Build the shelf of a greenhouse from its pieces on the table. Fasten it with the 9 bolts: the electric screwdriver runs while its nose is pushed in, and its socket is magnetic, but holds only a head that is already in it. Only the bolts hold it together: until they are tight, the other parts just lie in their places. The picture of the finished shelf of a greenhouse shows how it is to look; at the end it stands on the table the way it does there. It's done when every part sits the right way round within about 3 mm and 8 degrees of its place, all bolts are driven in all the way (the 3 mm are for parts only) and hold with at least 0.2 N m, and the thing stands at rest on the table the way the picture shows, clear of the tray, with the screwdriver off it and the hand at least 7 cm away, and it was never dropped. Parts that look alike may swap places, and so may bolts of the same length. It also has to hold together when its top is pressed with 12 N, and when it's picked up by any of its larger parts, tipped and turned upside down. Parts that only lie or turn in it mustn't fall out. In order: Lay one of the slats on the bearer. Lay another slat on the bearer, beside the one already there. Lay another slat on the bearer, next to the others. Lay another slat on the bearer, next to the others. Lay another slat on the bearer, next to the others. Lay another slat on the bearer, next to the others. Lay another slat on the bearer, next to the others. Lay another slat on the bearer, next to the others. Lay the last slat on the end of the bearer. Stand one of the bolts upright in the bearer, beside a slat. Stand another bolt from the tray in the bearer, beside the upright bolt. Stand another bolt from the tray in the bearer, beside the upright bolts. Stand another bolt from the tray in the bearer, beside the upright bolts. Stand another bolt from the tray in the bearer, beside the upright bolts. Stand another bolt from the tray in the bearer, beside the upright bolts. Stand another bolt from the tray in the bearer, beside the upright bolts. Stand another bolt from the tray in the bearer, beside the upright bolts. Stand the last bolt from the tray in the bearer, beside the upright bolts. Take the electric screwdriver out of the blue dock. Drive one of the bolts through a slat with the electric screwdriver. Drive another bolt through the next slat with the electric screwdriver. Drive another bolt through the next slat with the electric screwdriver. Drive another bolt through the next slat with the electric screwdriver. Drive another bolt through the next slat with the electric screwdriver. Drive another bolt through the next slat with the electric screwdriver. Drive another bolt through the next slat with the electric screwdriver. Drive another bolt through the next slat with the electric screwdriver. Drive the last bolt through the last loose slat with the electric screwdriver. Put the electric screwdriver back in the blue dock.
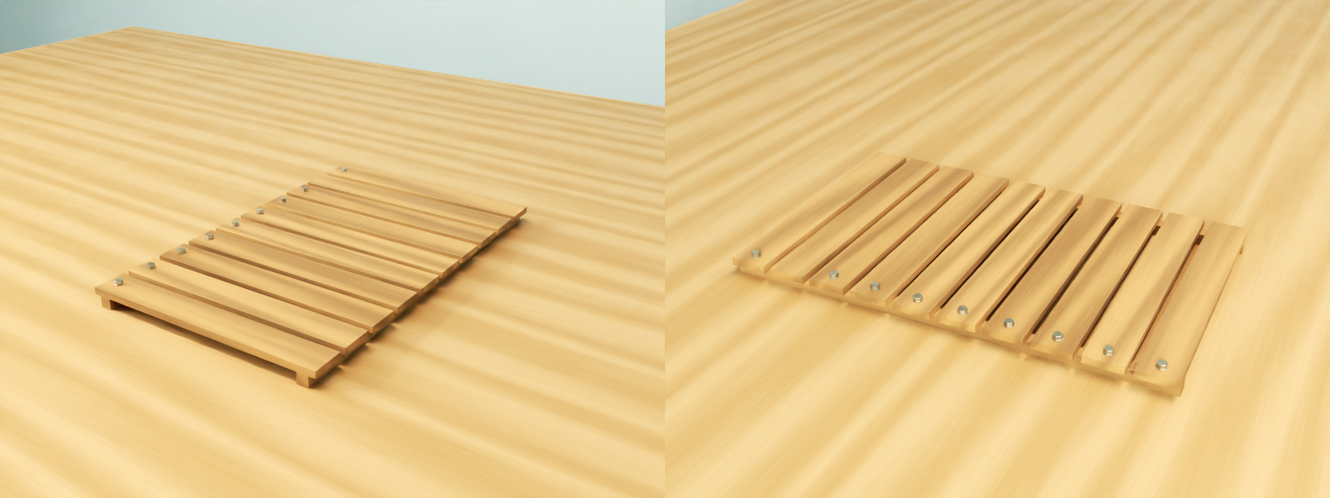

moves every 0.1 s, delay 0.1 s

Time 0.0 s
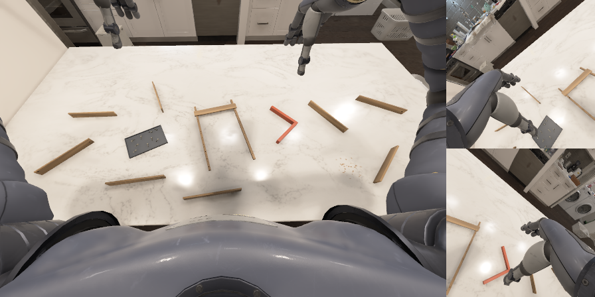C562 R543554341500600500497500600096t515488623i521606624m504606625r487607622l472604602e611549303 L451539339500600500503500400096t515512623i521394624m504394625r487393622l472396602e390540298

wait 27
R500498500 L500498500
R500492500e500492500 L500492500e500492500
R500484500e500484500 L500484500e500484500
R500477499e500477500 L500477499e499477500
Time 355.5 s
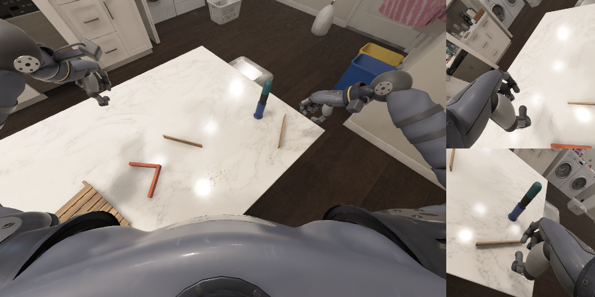C562 R580617344493600493432500573010t518529607i518564608m507544573r490539564l479538558e631582259 L415583336500600500524500403018t517476606i517430608m506456574r490460566l478461559e368570262

R481537516499473501500
R485534513499478501500r500501501l500500501
R489528509499483501500
R493521505500489500500
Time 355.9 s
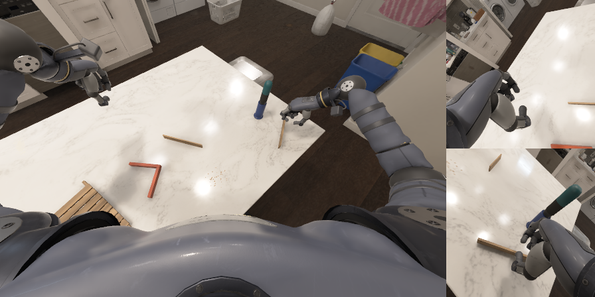C562 R572633350495599487409500541010t518529606i518564608m507544574r490540565l479539559e619594274 L415583336500600500524500403018t517476606i517430608m506456574r490460566l478461559e368570261

R497512502
R500505500
R501501500500500500500
hold
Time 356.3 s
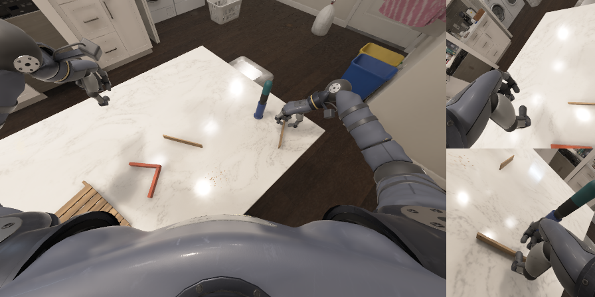C562 R570639352496599487405500532010t518529606i518564608m507544574r490540566l479539560e615596278 L415583336500600500524500403018t517476606i517430608m506456574r490460566l478461559e368570262

hold
hold
hold
hold
hold
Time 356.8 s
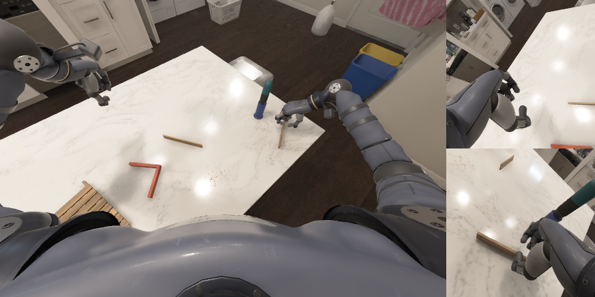C562 R570639352496599487405500531010t518529606i518564608m507544574r490540566l479539560e615596278 L415583336500600500524500403018t517476606i517430608m506456574r490460566l478461559e368570262

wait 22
R500502500
R501508500
R501514500
R501518499
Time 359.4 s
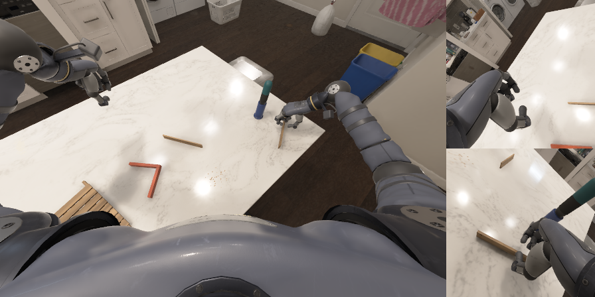C562 R570642352496599487405500531010t518529606i518564608m507544574r490540566l479539560e614597278 L415583336500600500524500403018t517476606i517430608m506456574r490460566l478461559e368570262

R500519499
R500516500
R501510500t500501500i500499500
R503505499t500503499i501497499m500500499r500500499l500500499
